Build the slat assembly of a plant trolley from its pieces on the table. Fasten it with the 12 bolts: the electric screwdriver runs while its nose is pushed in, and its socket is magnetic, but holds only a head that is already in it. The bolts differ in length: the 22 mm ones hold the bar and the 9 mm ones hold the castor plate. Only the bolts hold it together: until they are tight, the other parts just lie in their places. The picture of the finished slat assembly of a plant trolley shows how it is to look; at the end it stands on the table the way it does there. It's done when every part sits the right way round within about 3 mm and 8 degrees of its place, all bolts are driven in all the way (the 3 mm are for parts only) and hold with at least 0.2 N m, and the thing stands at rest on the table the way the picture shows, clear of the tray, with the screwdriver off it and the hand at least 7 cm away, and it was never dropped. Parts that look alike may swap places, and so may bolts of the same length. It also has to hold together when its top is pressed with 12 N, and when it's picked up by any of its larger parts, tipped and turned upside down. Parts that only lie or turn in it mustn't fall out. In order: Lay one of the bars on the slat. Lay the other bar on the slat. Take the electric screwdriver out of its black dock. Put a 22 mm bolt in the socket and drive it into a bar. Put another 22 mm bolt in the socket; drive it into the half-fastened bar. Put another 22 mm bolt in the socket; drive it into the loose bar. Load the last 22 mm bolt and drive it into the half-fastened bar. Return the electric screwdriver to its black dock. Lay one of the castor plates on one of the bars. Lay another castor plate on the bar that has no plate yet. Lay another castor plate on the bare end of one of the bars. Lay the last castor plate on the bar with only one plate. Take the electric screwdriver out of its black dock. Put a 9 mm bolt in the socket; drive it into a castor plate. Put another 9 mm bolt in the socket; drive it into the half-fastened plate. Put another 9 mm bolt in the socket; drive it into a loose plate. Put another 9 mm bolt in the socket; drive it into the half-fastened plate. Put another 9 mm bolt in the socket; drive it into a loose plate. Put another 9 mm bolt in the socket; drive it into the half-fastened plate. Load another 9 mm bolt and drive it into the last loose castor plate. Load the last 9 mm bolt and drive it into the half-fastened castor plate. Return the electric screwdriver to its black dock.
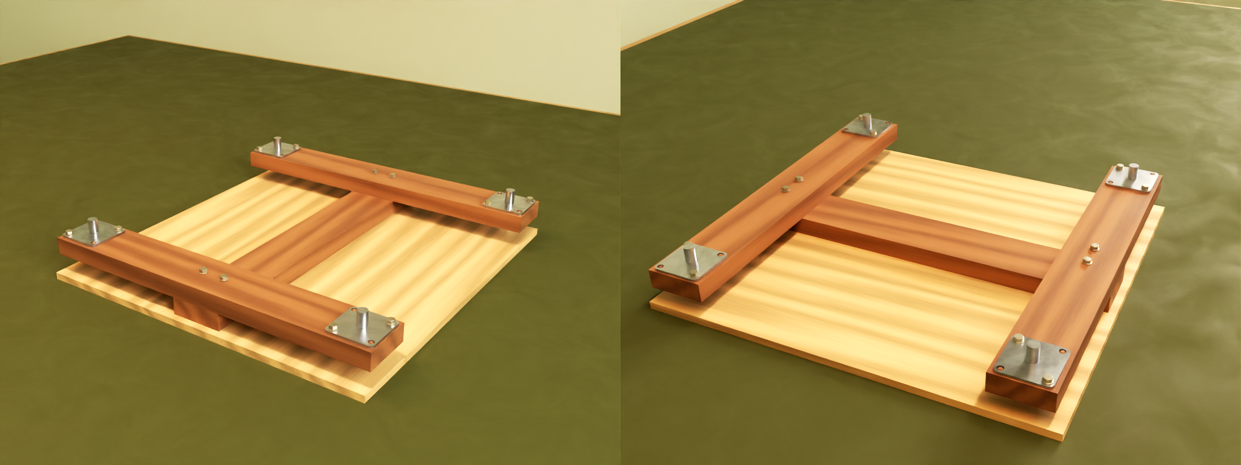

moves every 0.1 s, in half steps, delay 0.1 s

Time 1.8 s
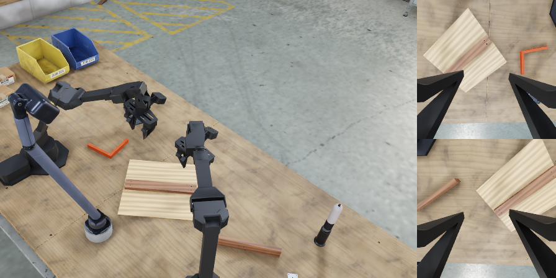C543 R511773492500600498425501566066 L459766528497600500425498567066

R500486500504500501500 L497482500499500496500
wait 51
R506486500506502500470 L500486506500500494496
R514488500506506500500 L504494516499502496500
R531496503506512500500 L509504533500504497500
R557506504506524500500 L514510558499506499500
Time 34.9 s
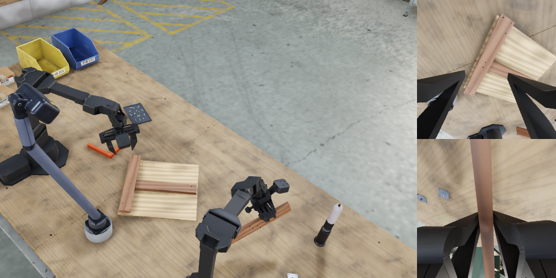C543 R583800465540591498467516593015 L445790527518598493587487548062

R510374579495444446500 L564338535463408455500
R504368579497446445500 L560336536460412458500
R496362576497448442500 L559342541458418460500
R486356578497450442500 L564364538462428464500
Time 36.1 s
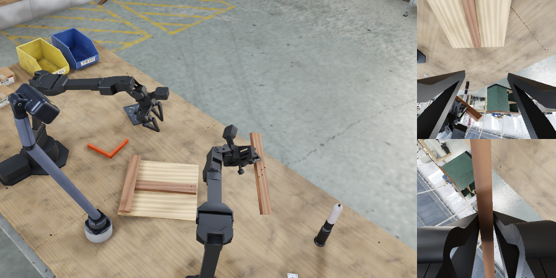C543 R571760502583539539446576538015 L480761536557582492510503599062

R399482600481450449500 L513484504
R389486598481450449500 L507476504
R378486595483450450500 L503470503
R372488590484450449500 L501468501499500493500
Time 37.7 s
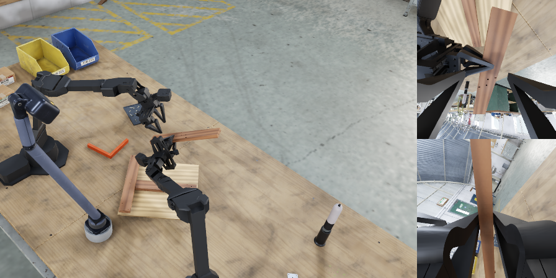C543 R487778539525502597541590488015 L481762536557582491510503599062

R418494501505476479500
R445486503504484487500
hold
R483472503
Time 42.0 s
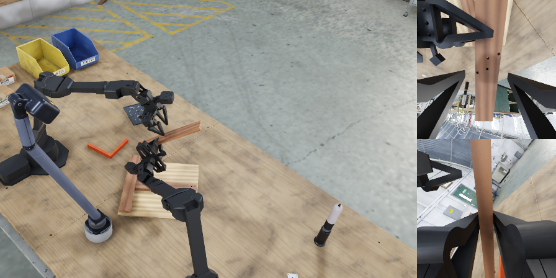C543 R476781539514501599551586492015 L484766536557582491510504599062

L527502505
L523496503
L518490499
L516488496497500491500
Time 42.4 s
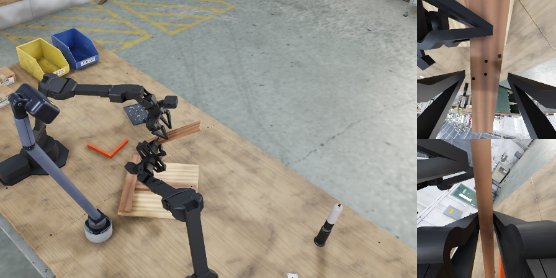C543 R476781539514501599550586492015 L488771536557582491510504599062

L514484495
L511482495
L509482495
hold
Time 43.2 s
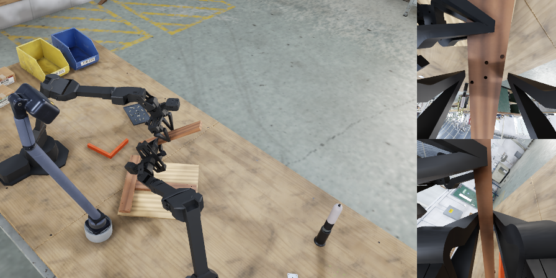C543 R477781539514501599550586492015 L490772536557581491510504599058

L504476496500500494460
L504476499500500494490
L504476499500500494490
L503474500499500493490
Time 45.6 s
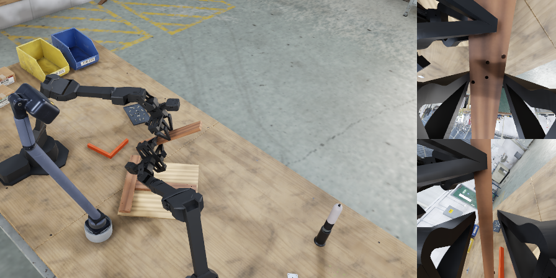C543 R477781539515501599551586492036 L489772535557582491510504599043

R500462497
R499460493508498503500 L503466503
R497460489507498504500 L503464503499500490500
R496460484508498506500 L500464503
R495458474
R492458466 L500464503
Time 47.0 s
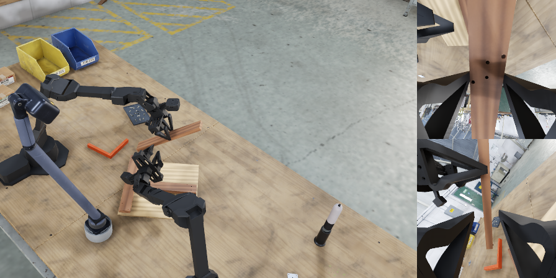C543 R475781525514501599551586492036 L490772535558581490510504599043

R502466490
hold
hold
hold
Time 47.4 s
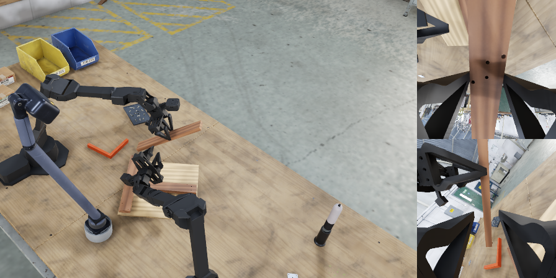C543 R475781524514501599551586492036 L490772535558581490510504599043

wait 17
R500466494507500504526
R500462494506498497500 L494468503494498494500
R501456496505496485500 L487472504490496498500
R497448491504490463500 L477486500480492505500
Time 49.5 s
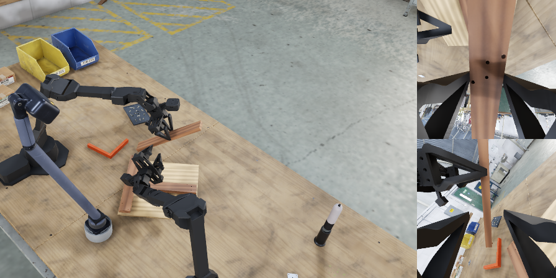C543 R475781524514501599554584492059 L489773535557582489510506599043

R490440487502484445500 L468498495470490512500
R488432481504478424500 L456508484459486520500
R484426474505474407500 L448514472449484527500
R482426467508472395500 L444512465443484530500
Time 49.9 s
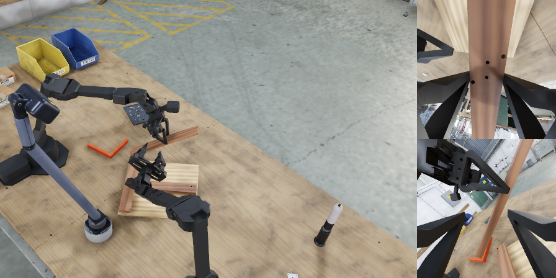C543 R472775522503500600583555498062 L484780533546586477501526597043

R481430463512472388500 L443506461440484533500
R482436459515472386500 L446498461437482533500
R484440457518474386500 L447490462437480533500
R485444462522474393500 L450482462436480531500
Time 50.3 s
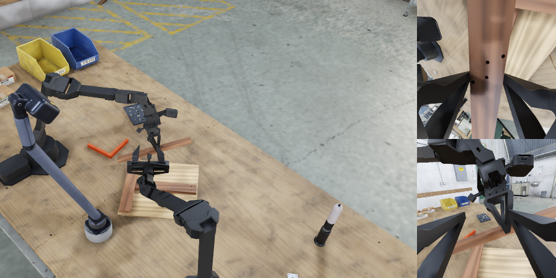C543 R468769516485500599599491515062 L475786526530583452483554583043

R485448467523476403500 L453474465436480531500
R488450479523482423500 L455462468434482530500
R487448490521488444500 L460450472434480530500
R490460501515492466500 L466442477434480527500
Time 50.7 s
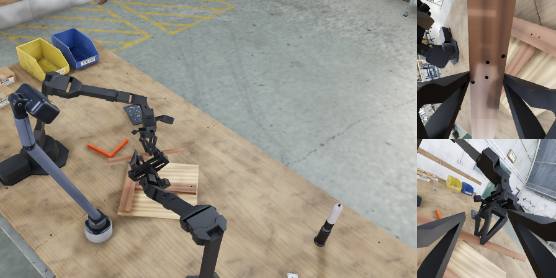C543 R465766512474501597582447522062 L469787521521570432465571561043

R494472511510496482500 L471434481433480526500
R498474513507498493500 L475428488432480524500
L477420497430478523500
R501478504 L484416510432478521500
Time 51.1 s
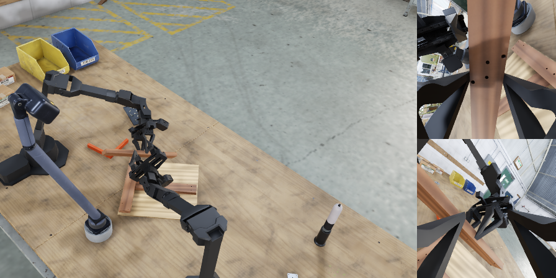C543 R464765513471502596574438523062 L465783518518546413445578529043

R500472500506500503500 L490412518432478519500
L495414524435478516500
L498416527439480512500
L498424527452482508500
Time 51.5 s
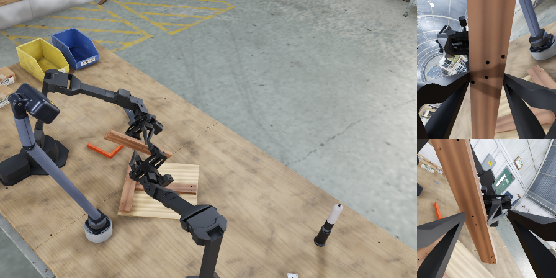C543 R464766513471502596574437524062 L464774521526512404431572490043

L497434525463486502500
L497446520476492498500
hold
L494462506
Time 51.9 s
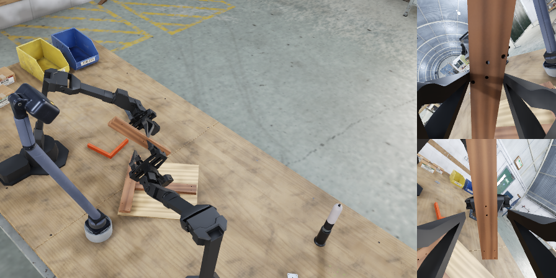C543 R464766513471502596574437524062 L464769524531499405430567476043

hold
L494470503497498494500
hold
hold
hold
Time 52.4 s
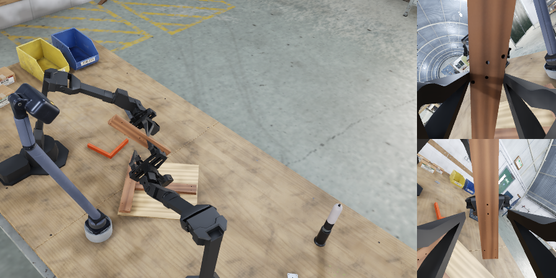C543 R464765513471502596574437524062 L464769524531498405429566475043

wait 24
R501474501 L496470501
R501474507 L499472501
R500474514 L500474500500500494500
R498474524
R497476531
R495476535507502504500
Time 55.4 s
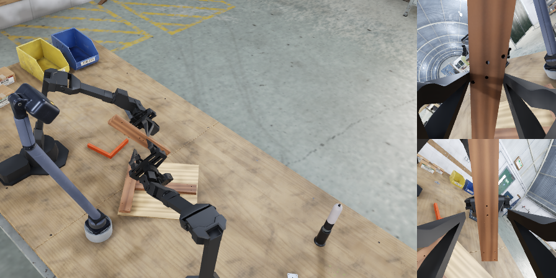C543 R463765515471502596574437524062 L464769524531498405429566475043

R492476538
R492474538
R494472537
R497472534
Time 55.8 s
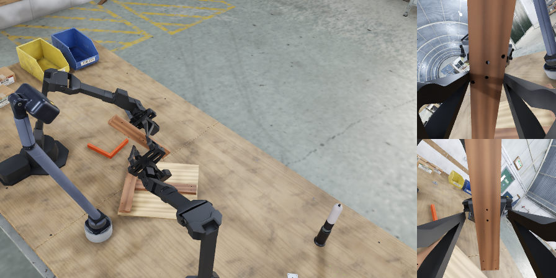C543 R461765520471501596575438523062 L464769524531498405429566476043

R498474530
R498474524
R498474518
R497474514
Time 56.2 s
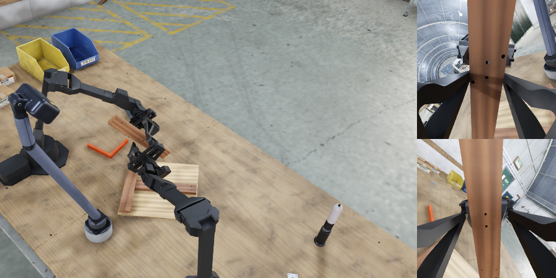C543 R461765524471501596575438523062 L464769524531498405429566476043

R500474511
hold
hold
R503474506
R503474506506502503460
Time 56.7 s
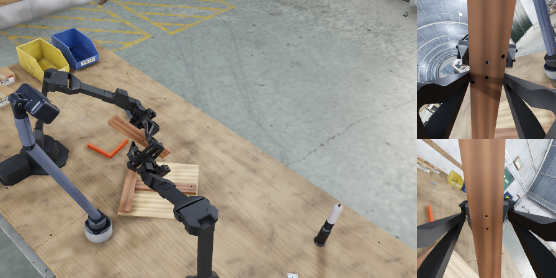C543 R460765524471501596575438523062 L464769524531498405429566476043

R503474506506502503460
R501474504506502503460
R501472504506500503460
R501472504506500503490
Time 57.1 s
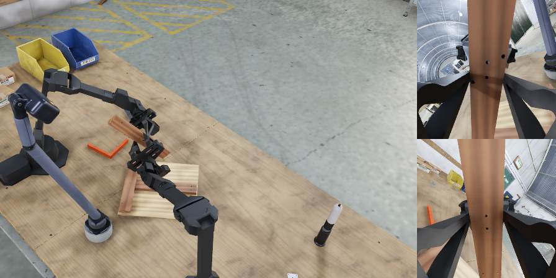C543 R460766525472501596575438523044 L464769524531498405429566476043

R501472504506500503490
R501472501506500503490
R500470497
R499470496
hold
hold
hold
R499468496508500503500
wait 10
L500474500499498493519
hold
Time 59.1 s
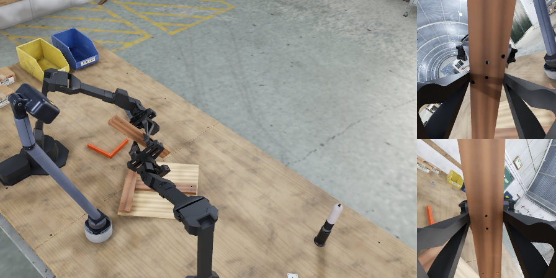C543 R460765525472501596575438523043 L464769524531498405429566476044

hold
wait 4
L497476503502500493500
R500470494 L494476506
R500466489 L493474510
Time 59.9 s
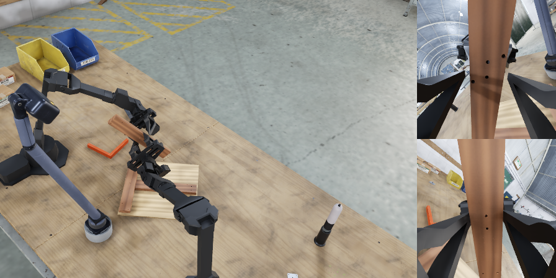C543 R460765525472501596575438522043 L464769524531498405429566475062

R502464484 L488472517
R503464477 L487474527
R506460469 L485474531
R511458456 L484476532
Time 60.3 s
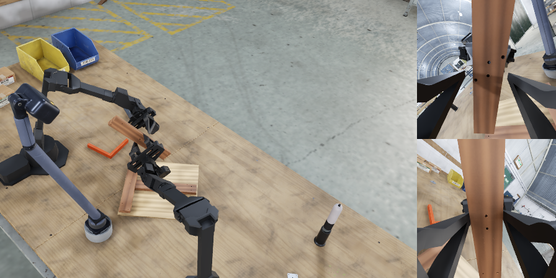C543 R461766523472502596575438523043 L463769527531498405429566476062

R512458449 L485476528
R514460445 L485476522
R514460451 L488476517
R511462462 L490476510502500493500
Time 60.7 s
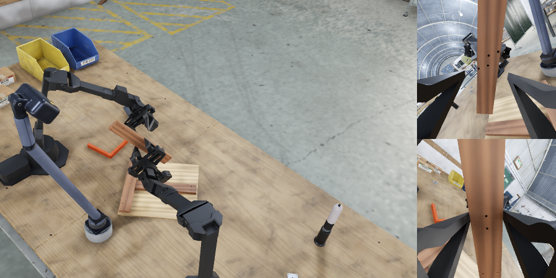C543 R462766517472501596575438523043 L462769531531498405429566475062

R509462475
R506464483
hold
R502464490
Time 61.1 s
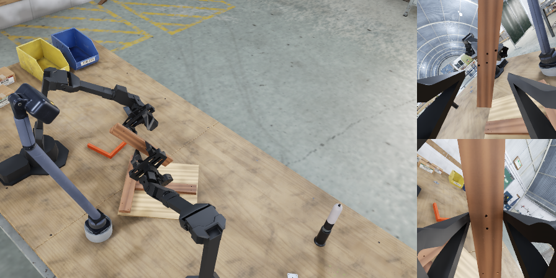C543 R464766514472501596575438523043 L462769531531498405429566476062

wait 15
L496476501502498493504
L498484507506500492500
L505496514511500492500
L509514530523500489500
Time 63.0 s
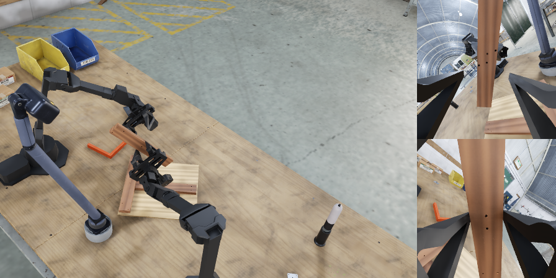C543 R464766514472501596575438523043 L461770532531499405429566477066

L515532547534500487500
L514556570550502485500
L514572589561504483500
L514582606567506483500
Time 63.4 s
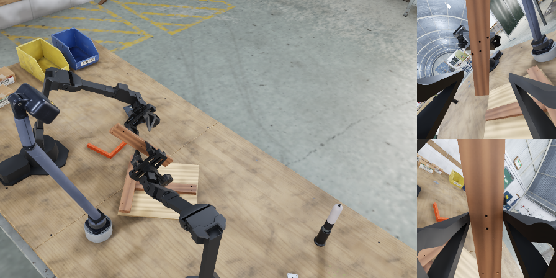C543 R464766514472501596575438523043 L463777538529517406432573492066

L513584618568508484500
L512578628568508487500
L507568635565510490500
L503560639564510491500
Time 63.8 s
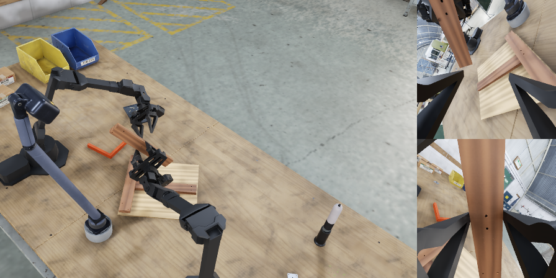C543 R464766514472501596575438523043 L464793556527548416437574522066

L497554644562510493500
L494550647561510494500
L493546651561508497500
L487542654558510500500
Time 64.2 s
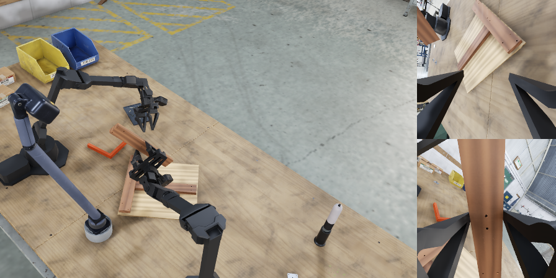C543 R464766514472501596575438523043 L463804577523572435440563549066

L483536655557510501500
L474526658555510502500
L467516659555510502500
L463506658555510505500
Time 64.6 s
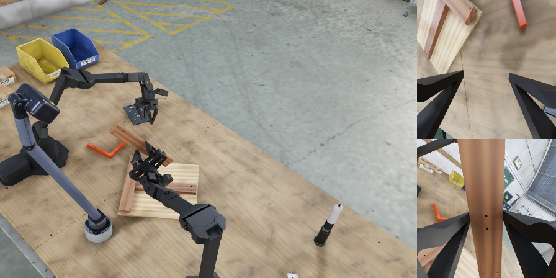C543 R464766514472501596575438523043 L460812598518587454442547567066

L460500658554510507500
L460496652551510509500
L458494643548508509500
L461492624542508509500
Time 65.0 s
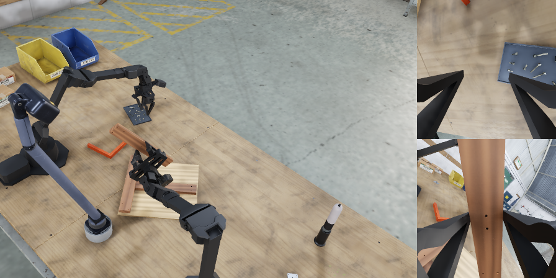C543 R464766514472501596575438523043 L453815621510597479445523580066

L467490601535506508500
L477492569524504505500
L488498542516502502500
L495498524508502500500
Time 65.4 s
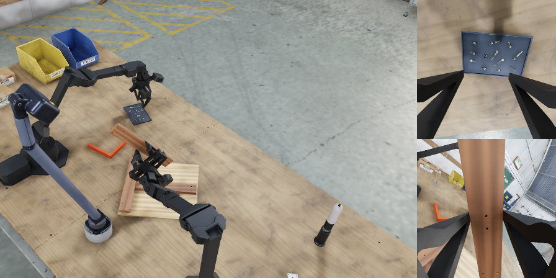C543 R464766514472501596575438523043 L446817637503600497447504584066

hold
hold
hold
hold
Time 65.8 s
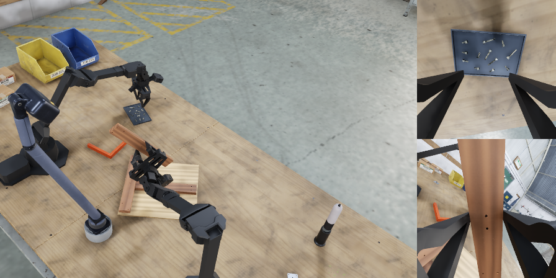C543 R464766514472501596575438523043 L445819639501600499447502585066

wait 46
L503484506503500497460
R503466500507502507500 L501480507504504496460
R508468511504506513500 L500474506507510493460
R518468522504512524500 L496480504507524493464
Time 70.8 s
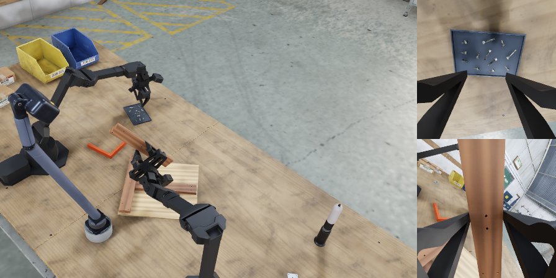C543 R464766514473501596576439522043 L445819639502600499449502586047

R528464532501518538500 L493492501507538493500
R543464542499526551500 L492498500510550493500
R556462549497532564500 L489506500510554493500
R567466552497538572500 L489504500509548495500
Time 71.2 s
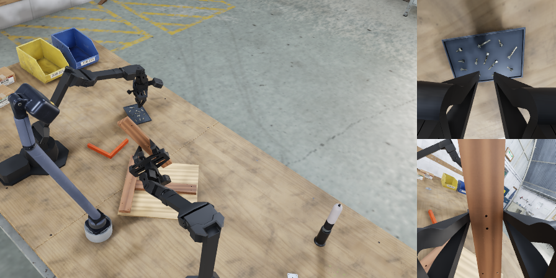C543 R469765519483500599590459515043 L444825638502600500473501596020

R570472552497540578500 L493494501507536493500
R571478548497542578500 L496482504506522494500
R570482547499542579500
R567488541500542578500 L503470509
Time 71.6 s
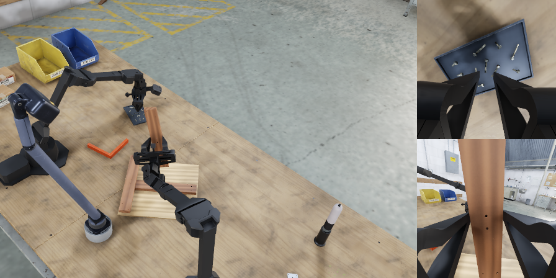C543 R478765525502502600600494498043 L442828637502600500489501599020

R567492538500544578500 L507472507
R564500532501546576500 L508474506
R565506527503546578500
R560514520504546576500
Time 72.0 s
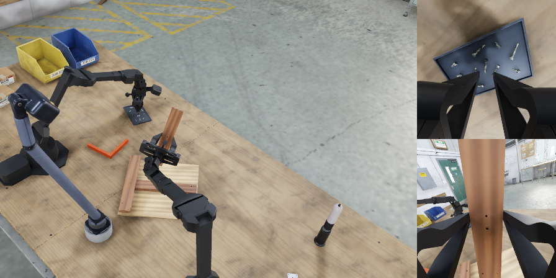C543 R489769531526512596588539471043 L443828637502600500489500599020

R556518515503548575500
R552522511504550574500
R545526507504550574500
R540532501504552574500
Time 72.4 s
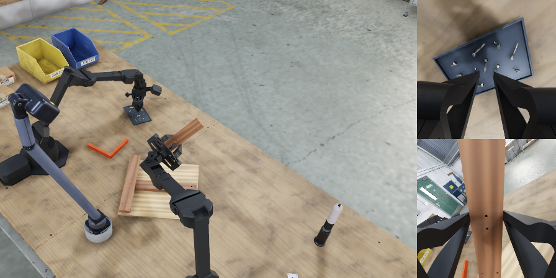C543 R497777533542527586555568451043 L443828637502600500489500599020

R535534499503552572500
R528536498504554571500
R521538496503554569500
R514540492503556569500
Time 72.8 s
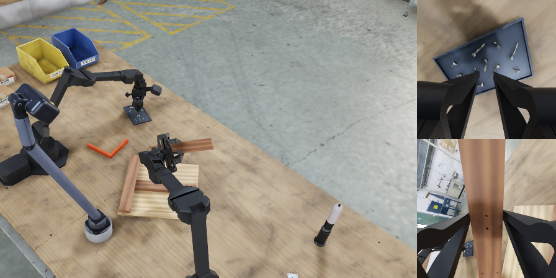C543 R501787531552547572510580441043 L443828637502600500489500599020

R507544487502556568500
R499546484500558566500
R490546484499558565500
R482544484499560565500
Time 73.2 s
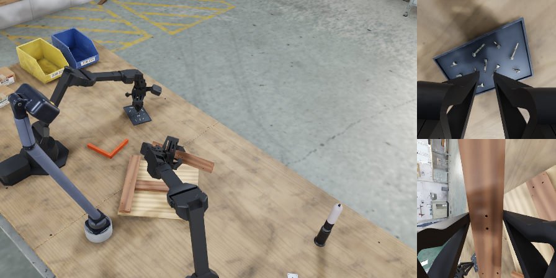C543 R502796529552565556468575443043 L443828637502600500489500599020

R475542485496560565500
R466540485495562564500
R458536482492562563500
R448530481490562562500
